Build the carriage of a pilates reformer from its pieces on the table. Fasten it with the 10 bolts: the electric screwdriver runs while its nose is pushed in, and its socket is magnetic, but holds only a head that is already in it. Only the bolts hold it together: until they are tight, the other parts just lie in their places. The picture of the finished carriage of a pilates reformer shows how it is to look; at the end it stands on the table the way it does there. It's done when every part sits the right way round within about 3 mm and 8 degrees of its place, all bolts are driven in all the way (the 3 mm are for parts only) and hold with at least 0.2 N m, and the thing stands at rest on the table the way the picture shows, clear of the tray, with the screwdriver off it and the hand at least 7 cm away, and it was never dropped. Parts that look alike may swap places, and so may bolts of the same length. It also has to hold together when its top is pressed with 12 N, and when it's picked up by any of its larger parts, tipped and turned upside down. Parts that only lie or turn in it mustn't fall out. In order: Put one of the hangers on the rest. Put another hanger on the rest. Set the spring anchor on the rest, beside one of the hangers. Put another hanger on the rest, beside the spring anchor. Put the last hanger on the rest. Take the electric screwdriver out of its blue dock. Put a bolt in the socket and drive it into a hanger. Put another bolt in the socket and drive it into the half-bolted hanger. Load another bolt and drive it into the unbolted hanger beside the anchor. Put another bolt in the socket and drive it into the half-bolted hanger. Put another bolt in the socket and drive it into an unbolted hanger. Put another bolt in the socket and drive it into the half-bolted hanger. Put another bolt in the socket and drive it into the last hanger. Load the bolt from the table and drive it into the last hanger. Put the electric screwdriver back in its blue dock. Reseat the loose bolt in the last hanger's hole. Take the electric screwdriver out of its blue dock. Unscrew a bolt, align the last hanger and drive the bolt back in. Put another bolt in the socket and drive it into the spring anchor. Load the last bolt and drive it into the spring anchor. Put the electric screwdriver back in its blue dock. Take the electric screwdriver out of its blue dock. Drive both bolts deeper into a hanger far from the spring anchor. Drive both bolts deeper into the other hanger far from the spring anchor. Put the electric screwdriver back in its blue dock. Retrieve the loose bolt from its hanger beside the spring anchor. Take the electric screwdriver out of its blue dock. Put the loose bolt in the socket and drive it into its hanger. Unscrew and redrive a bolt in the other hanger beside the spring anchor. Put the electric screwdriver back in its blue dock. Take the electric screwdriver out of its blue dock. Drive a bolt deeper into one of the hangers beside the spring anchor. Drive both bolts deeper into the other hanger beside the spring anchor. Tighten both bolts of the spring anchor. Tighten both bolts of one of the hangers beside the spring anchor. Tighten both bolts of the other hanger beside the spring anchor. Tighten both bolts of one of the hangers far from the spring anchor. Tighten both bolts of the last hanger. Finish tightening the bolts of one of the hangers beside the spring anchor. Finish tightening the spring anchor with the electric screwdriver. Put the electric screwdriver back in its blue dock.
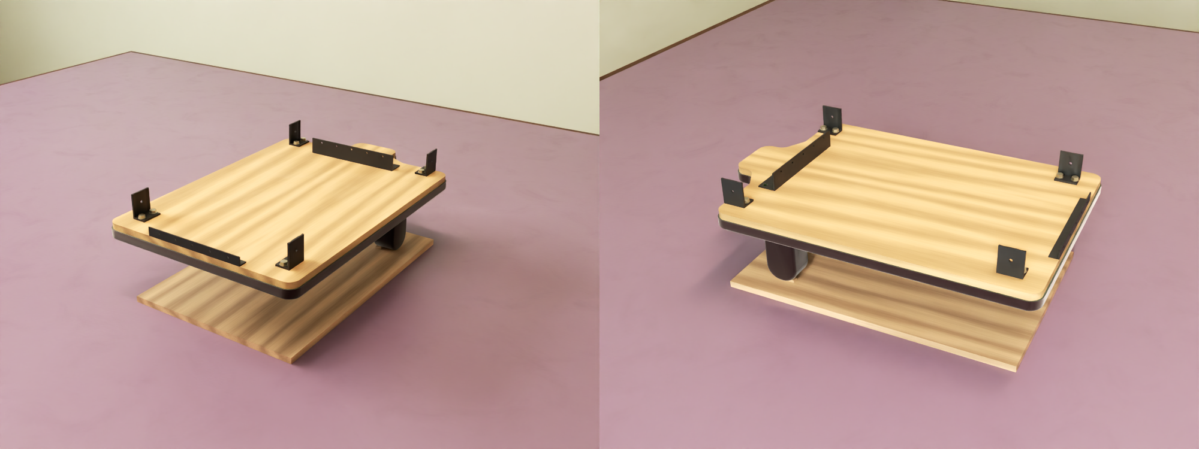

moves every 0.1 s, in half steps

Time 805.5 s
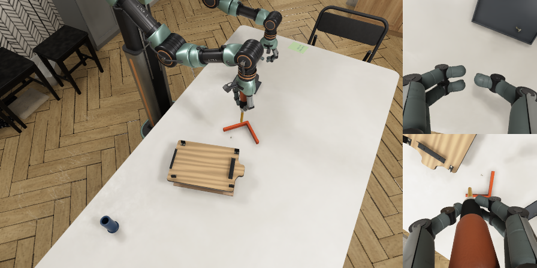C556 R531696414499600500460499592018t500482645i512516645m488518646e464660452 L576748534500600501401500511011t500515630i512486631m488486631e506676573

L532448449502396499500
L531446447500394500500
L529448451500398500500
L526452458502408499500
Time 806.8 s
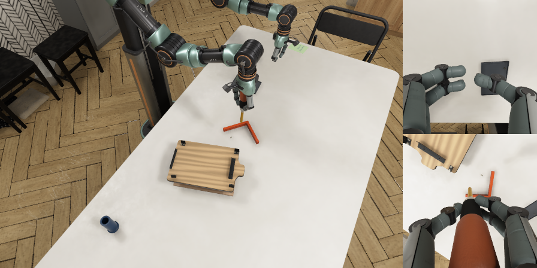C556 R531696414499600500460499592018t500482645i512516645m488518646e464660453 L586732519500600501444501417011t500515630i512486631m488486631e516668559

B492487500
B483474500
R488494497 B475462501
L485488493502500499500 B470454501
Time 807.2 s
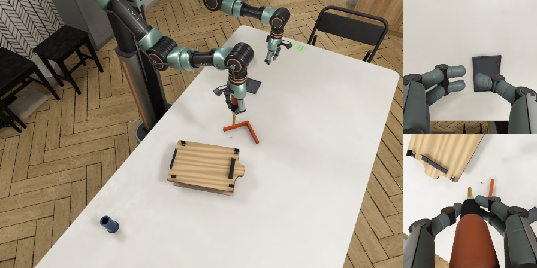C556 R520696409499600500460500592018t500482645i512516645m488518646e454661448 L574733514499600501444501417011t500515630i512486631m488486631e506669555

L486490495 B468451500
B470455500
B476464500
B485477500
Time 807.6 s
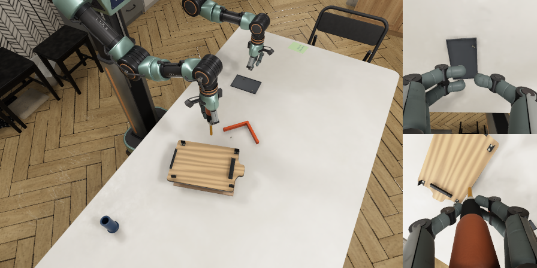C556 R498696398500600501460499592018t500482645i512516645m488518646e435660438 L553731504500600502444502417011t500515630i512486631m488486631e487668545

B494490499
B499499492
B501502478
B500501462
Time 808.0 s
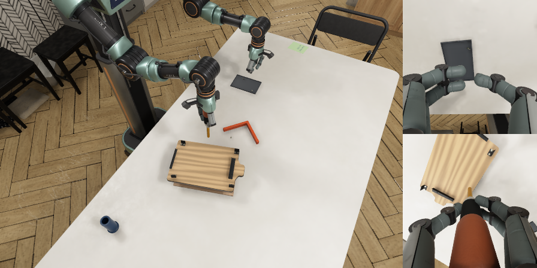C556 R495696396499600500464499593018t500482645i512516645m488518646e431660436 L554733499499600502441501419011t500515630i512486631m488486631e485668542

B500500448
B500499437
B500499430
L498498501 B500499424
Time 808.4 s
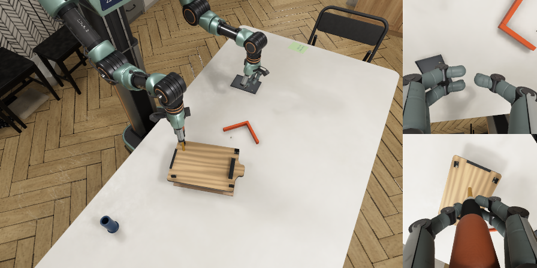C556 R469696380500600501481499598018t500482645i512516645m488518646e415660432 L545732471500600502427501431011t500515630i512486631m488486631e487668527

B500500422
B500500423
B500501428
B500500436
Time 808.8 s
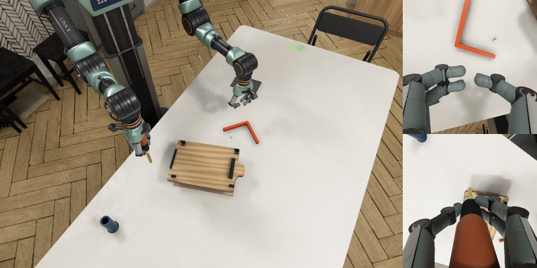C556 R438696368500600501502499600018t500482645i512516645m488518646e396660431 L532732441500600502415501448011t500515630i512486631m488486631e486668508

B500500447
B500500460
B500500476
hold
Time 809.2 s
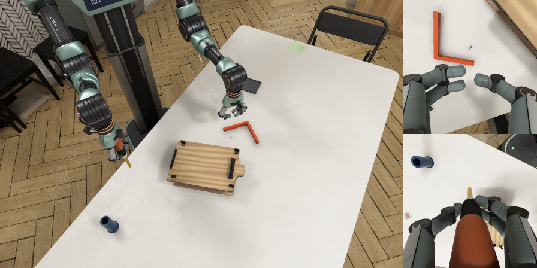C556 R422696365500600501512499599018t500482645i512516645m488518646e385660432 L523732428501600502410501457011t500515630i512486631m488486631e483668498

hold
hold
hold
hold
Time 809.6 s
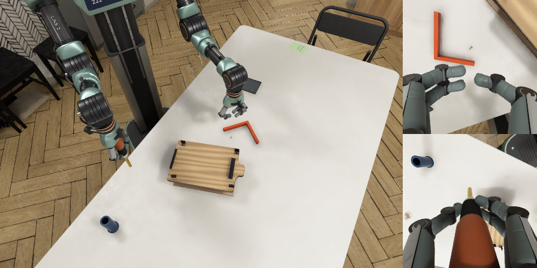C556 R422696366500600501512499599018t500482645i512516645m488518646e385660432 L523732429501600502410501457011t500515630i512486631m488486631e483668498

hold
hold
hold
hold
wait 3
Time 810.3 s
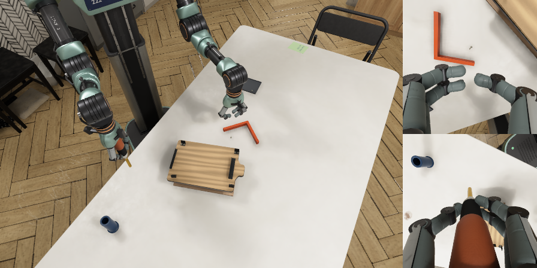C556 R422696365500600501512499599018t500482645i512516645m488518646e385660432 L523732429501600502410501457011t500515630i512486631m488486631e483668498

R500506503e502506496 L498508501e502506496
R500520503e502522496 L500522503e502522496
R498536504e502538496 L500538503e502538496
R498546501e500548497 L500548503e502550496
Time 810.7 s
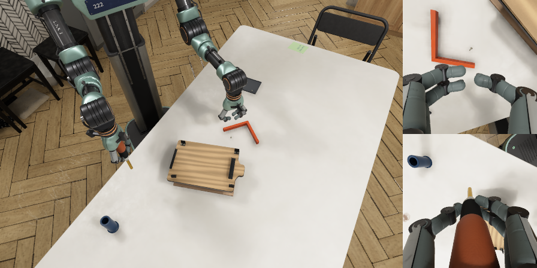C556 R422702366500600501512499599018t500482645i512516645m488518646e385665432 L523738429501600502410501457011t500515630i512486631m488486631e483672498

R498556501e502558496 L498558501e502558496
R498562501e502566496 L498562501e502566496
R498566504e502572496 L497566502e502574496
R498562504e504576492 L500564503e502580496
